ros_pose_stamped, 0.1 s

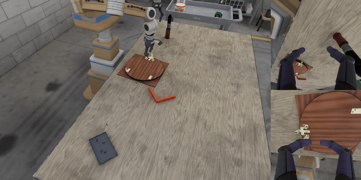R 466 -177 118, -4 18 -98, -13 -97 -18, 21, tips 0 -19 130, 0 19 130. L 382 257 170, 8 -19 -98, 74 66 -7, 63, tips 0 40 146, 0 -40 147. Base. Camera 762 -1204 824, -25 65 -71, 93 37 1
right_pose: {position: {x: 0.4660, y: -0.1767, z: 0.1175}, orientation: {x: -0.993, y: 0.065, z: 0.025, w: 0.091}}
right_gripper: {position: 0.0212}
right_thumb: {thumb_x: 0.0000, thumb_y: -0.0193, thumb_z: 0.1299}
right_index: {index_x: 0.0000, index_y: 0.0185, index_z: 0.1304}
left_pose: {position: {x: 0.3820, y: 0.2567, z: 0.1701}, orientation: {x: 0.404, y: 0.909, z: -0.070, w: 0.076}}
left_gripper: {position: 0.0632}
left_thumb: {thumb_x: 0.0000, thumb_y: 0.0401, thumb_z: 0.1462}
left_index: {index_x: 0.0000, index_y: -0.0397, index_z: 0.1468}
base: {forward: 0.0000, left: 0.0000, turn_left: 0.000}

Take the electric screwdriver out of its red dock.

right_pose: {position: {x: 0.4659, y: -0.1769, z: 0.1178}, orientation: {x: -0.993, y: 0.065, z: 0.025, w: 0.092}}
right_gripper: {position: 0.0213}
right_thumb: {thumb_x: 0.0000, thumb_y: -0.0199, thumb_z: 0.1305}
right_index: {index_x: 0.0000, index_y: 0.0184, index_z: 0.1301}
left_pose: {position: {x: 0.4057, y: 0.3021, z: 0.1709}, orientation: {x: 0.377, y: 0.924, z: -0.041, w: 0.049}}
left_gripper: {position: 0.0637}
left_thumb: {thumb_x: 0.0000, thumb_y: 0.0403, thumb_z: 0.1462}
left_index: {index_x: 0.0000, index_y: -0.0402, index_z: 0.1467}
